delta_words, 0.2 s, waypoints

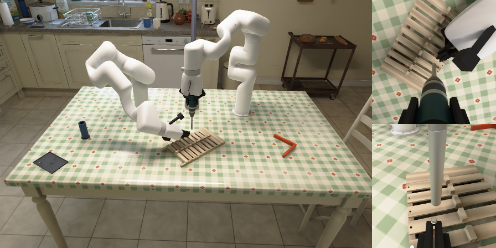R -1 825 1104, 78 50 39, 44 0 -90, 2. L 34 629 1118, 1 100 0, -95 1 30, 34. Camera 891, 0 57 82, 100 -1 0

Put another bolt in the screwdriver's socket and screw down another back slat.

R right 2 down 2 tipaway 0 close 2 L right 0 close 34
